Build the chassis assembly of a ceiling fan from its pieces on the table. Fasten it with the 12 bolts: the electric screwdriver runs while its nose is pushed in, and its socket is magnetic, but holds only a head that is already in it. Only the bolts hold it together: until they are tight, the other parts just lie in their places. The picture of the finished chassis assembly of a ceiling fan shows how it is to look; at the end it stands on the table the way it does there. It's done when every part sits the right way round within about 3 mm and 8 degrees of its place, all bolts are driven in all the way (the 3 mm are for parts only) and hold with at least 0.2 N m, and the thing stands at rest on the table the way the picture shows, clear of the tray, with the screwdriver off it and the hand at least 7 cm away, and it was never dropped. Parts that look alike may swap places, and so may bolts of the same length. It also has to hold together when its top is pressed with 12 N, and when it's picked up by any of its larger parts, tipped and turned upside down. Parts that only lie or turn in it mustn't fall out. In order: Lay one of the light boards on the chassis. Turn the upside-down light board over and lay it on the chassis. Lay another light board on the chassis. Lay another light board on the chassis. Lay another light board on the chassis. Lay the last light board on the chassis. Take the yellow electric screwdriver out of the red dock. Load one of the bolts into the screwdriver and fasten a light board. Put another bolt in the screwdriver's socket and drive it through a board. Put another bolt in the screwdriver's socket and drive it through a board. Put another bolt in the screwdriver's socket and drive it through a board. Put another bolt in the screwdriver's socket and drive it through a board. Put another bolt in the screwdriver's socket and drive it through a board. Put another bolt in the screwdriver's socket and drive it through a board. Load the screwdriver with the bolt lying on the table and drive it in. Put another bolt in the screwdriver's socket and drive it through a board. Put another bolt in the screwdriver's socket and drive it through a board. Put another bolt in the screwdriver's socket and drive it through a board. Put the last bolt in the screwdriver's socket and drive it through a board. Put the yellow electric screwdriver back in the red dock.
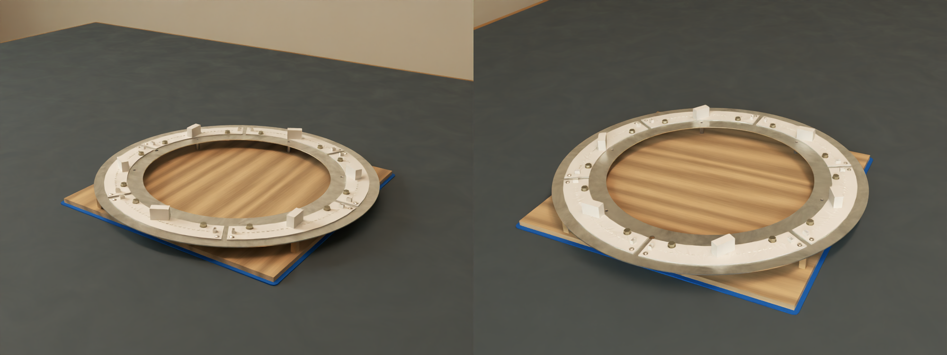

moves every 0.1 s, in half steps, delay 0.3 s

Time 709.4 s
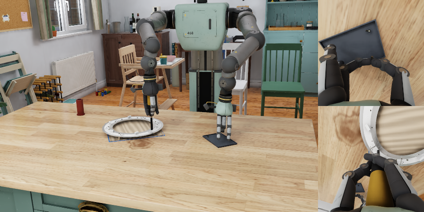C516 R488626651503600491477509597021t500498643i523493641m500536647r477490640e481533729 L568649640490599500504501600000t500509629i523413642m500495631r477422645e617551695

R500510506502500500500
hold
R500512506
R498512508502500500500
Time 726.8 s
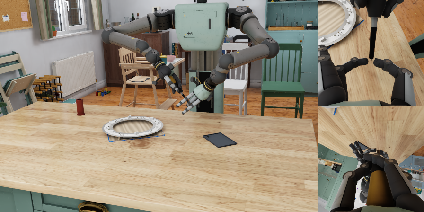C516 R520611698553567448545530584021t500498643i523493641m500537647r477490640e426547785 L536631691445573541560501580012t500516629i523399631m500486631r477398630e637563701

R494488509 Li500497497
R489482512
R487480511
R492484508
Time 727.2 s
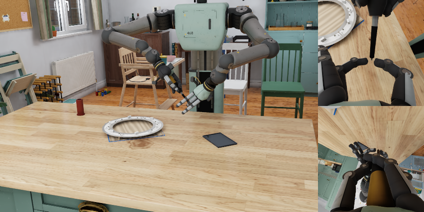C516 R519609699553567448545529584021t500498643i523493641m500537647r477490640e425546786 L536631691445573541560501580012t500516629i523400631m500486631r477399631e637563701

R497488505
R497494503
hold
hold
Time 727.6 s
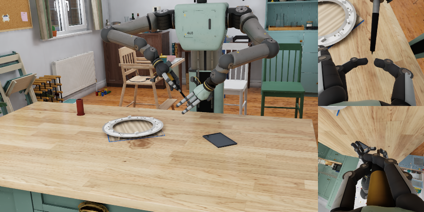C516 R517607701553567448545530584021t500498643i523493641m500537647r477490640e424544788 L536631691445573541560501580012t500516629i523400631m500486631r477399631e637563701

hold
hold
hold
hold
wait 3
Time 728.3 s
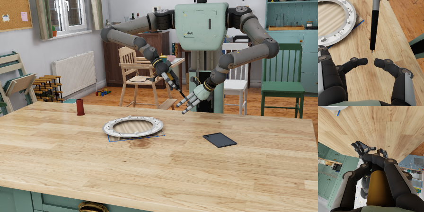C516 R517607701553567448545529584021t500498643i523493641m500537647r477490640e424544789 L536631691445573541560501580012t500516629i523400631m500486631r477399631e637563701

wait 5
Rt500517490r500500501
hold
hold
hold
Rr500499499
Ri500500501
hold
hold
Ri500499499
hold
hold
hold
hold
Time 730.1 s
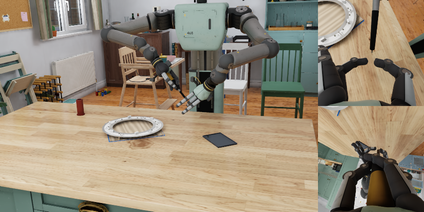C516 R517607701553567448545529584021t500498643i523493641m500537647r477490640e424544789 L536631691445573541560501580012t500516629i523400631m500486631r477399631e637563701

hold
hold
hold
hold
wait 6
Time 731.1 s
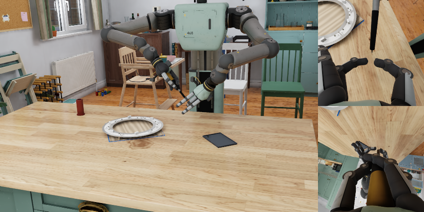C516 R517607701553567448545529584021t500498643i523493641m500537647r477490640e424544789 L536631691445573541560501580012t500516629i523400631m500486631r477399631e637563701

hold
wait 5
R501496502 L504502501
R501494504500498502500 L509510496
R503492505497496503500 L521516489496504499500
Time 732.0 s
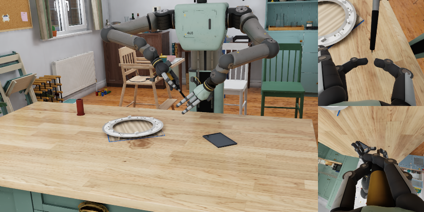C516 R517607701553567448545529584021t500498643i523493641m500537647r477490640e424544789 L536631691445573541560501580012t500516629i523400631m500486631r477399631e637563701

R507492504492490506500 L534522478492508500500
R514490503489484510500 L550522465485514500500
R522490502484478513500 L565520455478524498500
R529490499482474516500 L573514446470532497500
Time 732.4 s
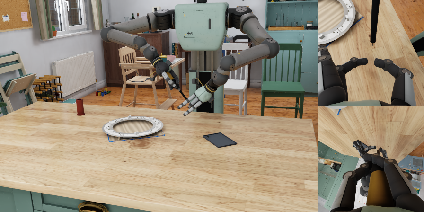C516 R517606701553567448541533585021t500498643i523493641m500537647r477490640e424544789 L540635688446574540563503578012t500516629i523400631m500486631r477399631e638562701

R533492498479468519500 L576508443466538496500
R538494495474464520500 L578504443466542496500e498450483
R541496494472464520500 L579502441467544494500
R541496494472466520500 L578500443469546492500
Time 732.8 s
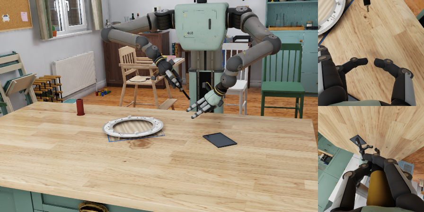C516 R524604701556566450516551585021t500498643i523493641m500537647r477490640e425544785 L558639675458584535581518556012t500516629i523400631m500486631r477399631e640556699

R542496496472466520500 L578500443471548491500
R540496496472466520500e516498463 L578500445473548491500
R540496496472466520500 L578502443474548489500
R540496496472466520500 L578504443476548488500
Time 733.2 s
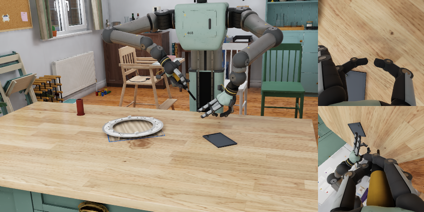C516 R532604699559565451489566575021t500498643i523493641m500537647r477490640e428546778 L573639664471592528594522525012t500516629i523400631m500486631r477399631e639546696

R538496495475468518500 L576502443479550486500
R532496496478472515500 L571502448481548487500
R525496498481478512500 L563500454485542488500
R518496501485484509500 L552500466488532489500
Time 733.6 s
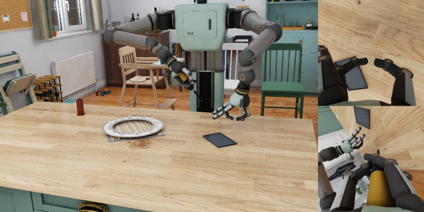C516 R541604697562564454460576551021t500498643i523493641m500537647r477490640e432545770 L592641649489598518597514481012t500516629i523400631m500486631r477399631e636541694

R512498501490490506500 L534500480494522492500
R508498502493494502500 L519500490497512495500
R503498503498496501500 L507498498
L501498502498502500500
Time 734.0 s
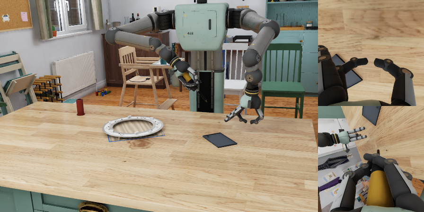C516 R545604697563563454451578539021t500498643i523493641m500537647r477490640e434546767 L602641642498599513592507461012t500516629i523400631m500486631r477399631e633538693

R500496502
hold
hold
hold
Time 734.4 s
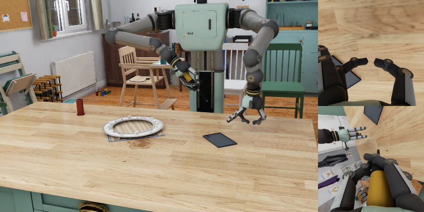C516 R545604697564563455450578537021t500498643i523493641m500537647r477490640e434546766 L603641642499599512591505459012t500516629i523400631m500486631r477399631e633538693

B500500494
R500498502 B500500479
B500499461
B500499447
B499498440
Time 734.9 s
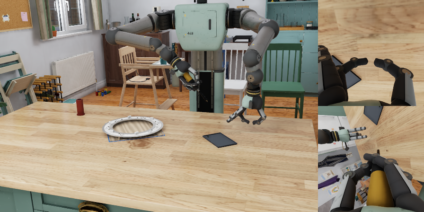C516 R544604697563563454450578538021t500498643i523493641m500537647r477490640e433546770 L601641641499599512590506458012t500516629i523400631m500486631r477399631e630538692

B499498439
B500499443
B500500453
B500500469
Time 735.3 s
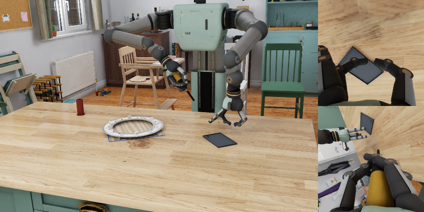C516 R522604704554563443458578547021t500498643i523493641m500537647r477490640e427546794 L568641638502599512581505442012t500516629i523400631m500486631r477399631e608538683

hold
hold
hold
hold
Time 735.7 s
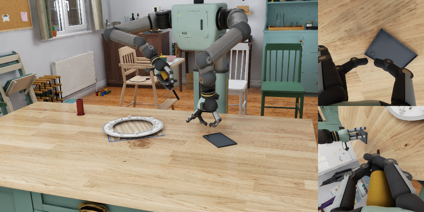C516 R512604709548562438463578550021t500498643i523493641m500537647r477490640e426546807 L550641639503599511575505434012t500516629i523400631m500486631r477399631e595538680

hold
hold
hold
hold
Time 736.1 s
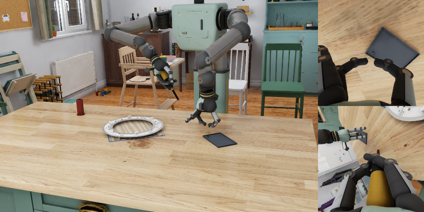C516 R512604708548563438463578550021t500498643i523493641m500537647r477490640e426546807 L551641639503599512575505434012t500516629i523400631m500486631r477399631e595538680

hold
hold
hold
hold
hold
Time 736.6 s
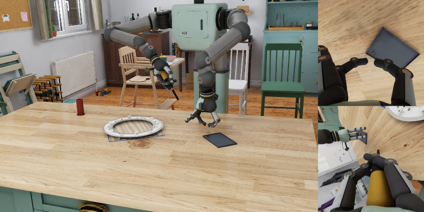C516 R512604708548563438463578550021t500498643i523493641m500537647r477490640e426546807 L551641639503599512575505434012t500516629i523400631m500486631r477399631e595538680

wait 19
L501502502
L502510500500502500500
L502524499
L503536495500504500500
L503542495500504500500
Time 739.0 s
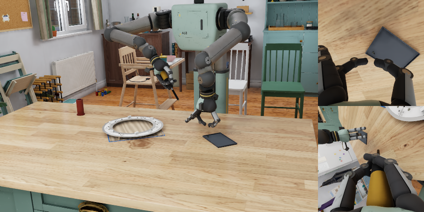C516 R512604708548563438463578550021t500498643i523493641m500537647r477490640e426546807 L551642639503599512575505434012t500516629i523400631m500486631r477399631e595539680

L503540495500504500500
L502532499
L502520500
L501510504
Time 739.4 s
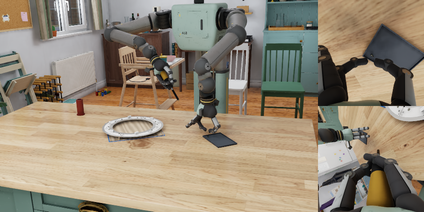C516 R512604708548563438463578550021t500498643i523493641m500537647r477490640e426546807 L552651637503599512573506432012t500516629i523400631m500486631r477399631e588545682

L503504503
hold
hold
L501500504t500499501i500498498m500501501r500498498
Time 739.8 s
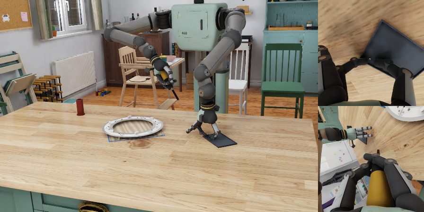C516 R512604708548563438463578550021t500498643i523493641m500537647r477490640e426546807 L552655637503599512573506432012t500516628i523400631m500486630r477399631e586548683

Lt500496501m500504501
hold
Lt500496500m500505500
Lt500496500m500505500
Lm500505500
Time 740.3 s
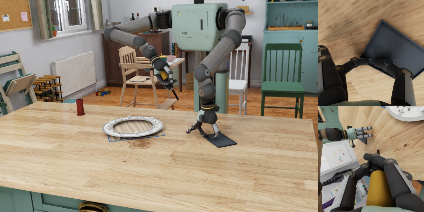C516 R512604708548563438463578550021t500498643i523493641m500537647r477490640e426546807 L552655637503599512573506432008t500514629i523400632m500488631r477399631e586548683

Lt500497501m500505500
Lt500497501
Lt500496501
Lt500500499m500503498r500498498
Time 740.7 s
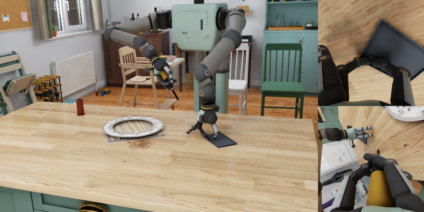C516 R512604708548563438463578550021t500498643i523493641m500537647r477490640e426546807 L552655637503599512573506432000t500510628i523401632m500493631r477399631e586548684

L502498507t500498498i500500499m500506496r500501501
L502496507t500497497i500504503m500509495r500505504
L503490505i500506505m500508495r500507506
L501480502t500496498i500505504m500506497r500507506
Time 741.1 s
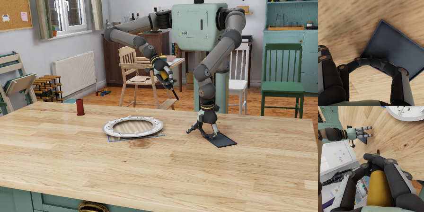C516 R512604708548563438463578550021t500498643i523493641m500537647r477490640e426546807 L552655637503599512573506432000t500509629i523401632m500494631r477400631e586548683

L501472504i500503502r500507505
L501472504i500503502
L503478505m500506496
L501486502i500503502
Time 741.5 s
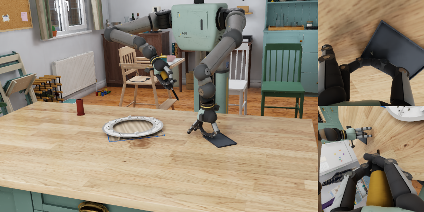C516 R512604708548563438463578550021t500498643i523493641m500537647r477490640e426546807 L552652637503599512573506432000t500508628i523408638m500497630r477406637e588545682

hold
L501498504
Lr500497498
hold
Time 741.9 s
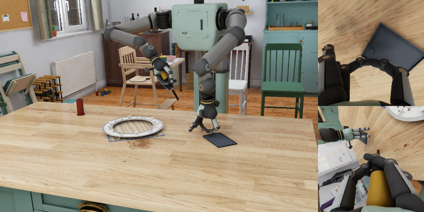C516 R512604708548563438463578550021t500498643i523493641m500537647r477490640e426546807 L552649637503599512573506432000t500508628i523412641m500497630r477414642e590543682

hold
Lr500496498
Lt500497498i500498499m500505497r500496497
Lt500498499i500493495m500502499r500492495
Lt500502501i500487490m500495501r500488491
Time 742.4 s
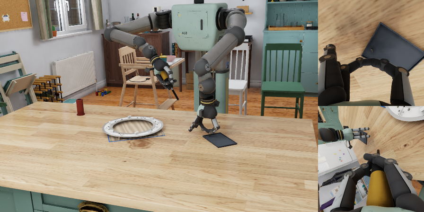C516 R512604708548563438463578550021t500498643i523493641m500537647r477490640e426546807 L552649637503599512573506432000t500508628i523413641m500497630r477413641e590543682

L503496505t500507501i500489491m500490501r500487490
Lt500508501i500490492m500490501r500492493
L503498503498500501500t500506500i500493494r500496496
L501498502i500496496r500498498
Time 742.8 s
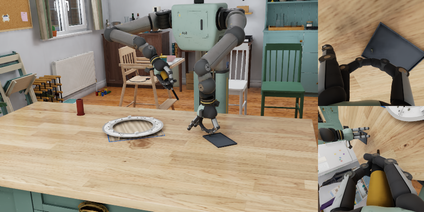C516 R512604708548563438463578550021t500498643i523493641m500537647r477490640e426546807 L552649637503599512573506432000t500510629i523404635m500493630r477402633e590543682

Li500497497
hold
Li500496496
hold
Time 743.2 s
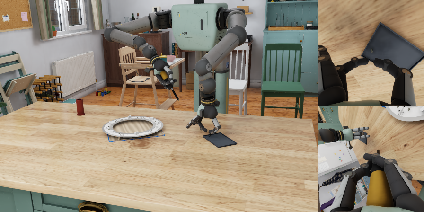C516 R512604708548563438463578550021t500498643i523493641m500537647r477490640e426546807 L552649637503599511573506432011t500515629i523401632m500487631r477397629e591543681

hold
hold
hold
hold
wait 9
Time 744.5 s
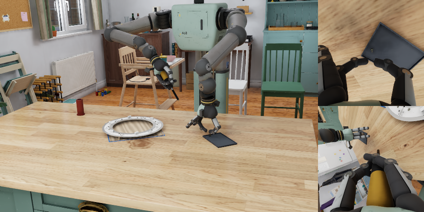C516 R512604708548563438463578550021t500498643i523493641m500537647r477490640e426546807 L552649637503599511573506432011t500515629i523400632m500486631r477397629e591543681

hold
hold
hold
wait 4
L503500505500492500500
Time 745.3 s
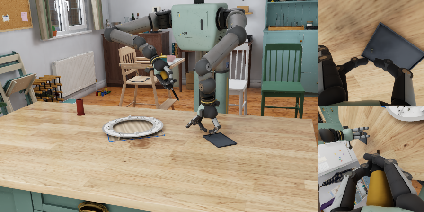C516 R512604708548563438463578550021t500498643i523493641m500537647r477490640e426546807 L552649637503599511573506432011t500515629i523400632m500486631r477397629e591543681

L506504508500474500500
L510510511500454500500
L513516514500436500500
L511520513500440500500
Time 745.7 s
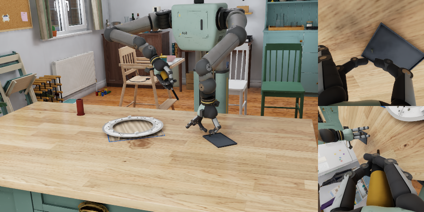C516 R512604708548563438463578550021t500498643i523493641m500537647r477490640e426546807 L552649637502599511578505438011t500515629i523400632m500486631r477397629e593544681

L508518508500464500500
L505514505500486500500
L501508504
hold
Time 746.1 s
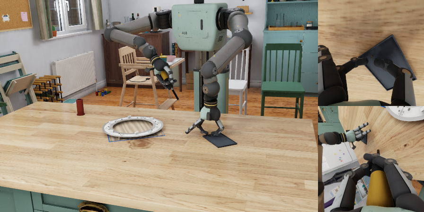C516 R512604708548563438463578550021t500498643i523493641m500537647r477490640e426546807 L554653639498599511596505472011t500515629i523400632m500486631r477397629e599548681

hold
hold
hold
Lt500501501
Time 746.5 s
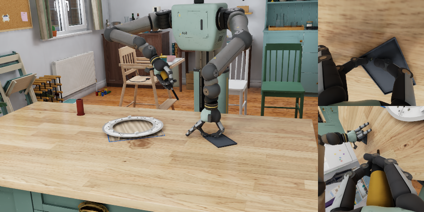C516 R512604708548563438463578550021t500498643i523493641m500537647r477490640e426546807 L554655639498599511596505473011t500515628i523400632m500486631r477397629e599549682

hold
hold
L501502504
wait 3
Lt500501502m500499500
hold
Lt500502502
Lt500498501i500497497m500503500
Lt500496501m500505500
Lm500505500
L501496504t500496501m500505500
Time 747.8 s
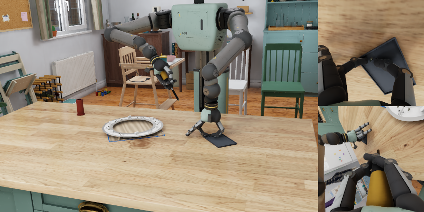C516 R512604708548563438463578550021t500498643i523493641m500537647r477490640e426546807 L554655639498599511596505473011t500515628i523400632m500486631r477397629e598549682

Lt500497501m500505500
L501502502t500496500m500505500
Lt500496500
Lt500496500
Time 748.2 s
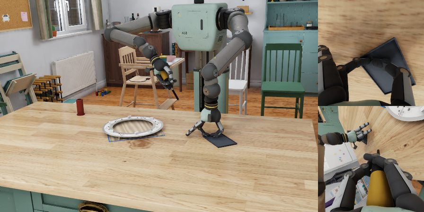C516 R512604708548563438463578550021t500498643i523493641m500537647r477490640e426546807 L554655639498599511596505473001t500511629i523401632m500492631r477397629e599549682

Lt500500499i500497497m500503498r500501501
Lt500499498i500499499m500506496r500504504
Lt500497497i500503502m500508495r500506505
L501500504i500505504r500506505
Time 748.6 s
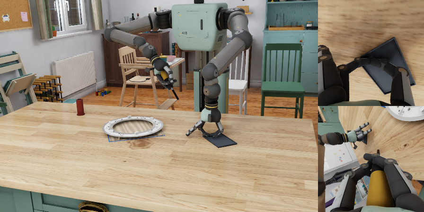C516 R512604708548563438463578550021t500498643i523493641m500537647r477490640e426546807 L555655639498599511596505473000t500508629i523401633m500494631r477397629e599549682

L501496502i500505504r500506505
L501494502i500503502r500506505
L501488502i500502502r500507505
L501476504i500502501
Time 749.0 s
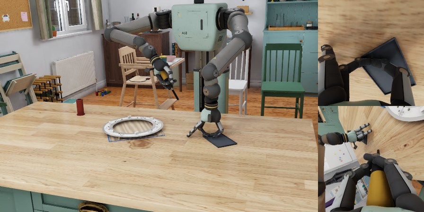C516 R512604708548563438463578550021t500498643i523493641m500537647r477490640e426546807 L554655639498599511596505473000t500509628i523408638m500495630r477404634e599549682

L499470504i500502501
L500472502r500504502
L501480502r500505503
Lr500505503
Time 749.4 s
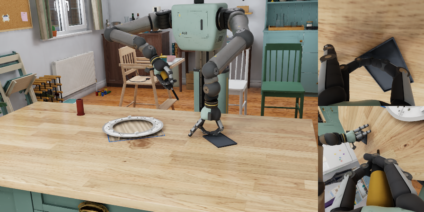C516 R512604708548563438463578550021t500498643i523493641m500537647r477490640e426546807 L554651639498599511596505473000t500509628i523413641m500495630r477411640e601547681

Lr500505503
hold
Lr500502501
hold
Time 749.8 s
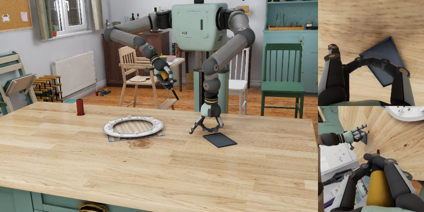C516 R512604708548563438463578550021t500498643i523493641m500537647r477490640e426546807 L554649639498599511596505473000t500509628i523416643m500495630r477417643e601545681

hold
R497498503 L500496502r500501500
R488498505504502501500 L499490504
R473500510506504501500 L496482509r500501500
R449500514509508504500 L487476519503496503500r500503501
R429502521515510506500 L476472529507492504500m500506497
